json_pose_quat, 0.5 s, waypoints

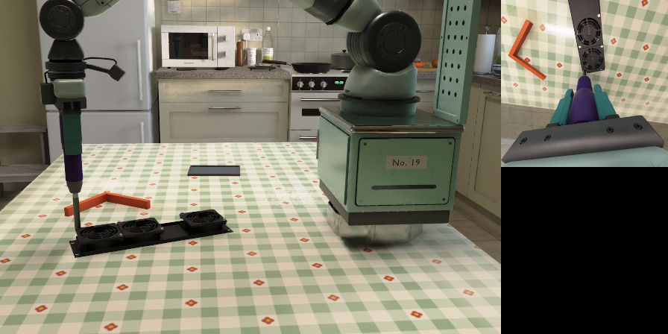R 597 38 189, 0 1 -100, -34 94 0, 37. Camera 362 1009 400, -10 -96 -25, -100 10 1
{"arm": {"position": [0.597, 0.038, 0.189], "rotation": [0.003, -0.174, 0.985, 0.003], "gripper": 0.037}}

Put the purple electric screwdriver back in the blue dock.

{"arm": {"position": [0.572, 0.107, 0.172], "rotation": [0.041, -0.169, 0.960, -0.221], "gripper": 0.027}}
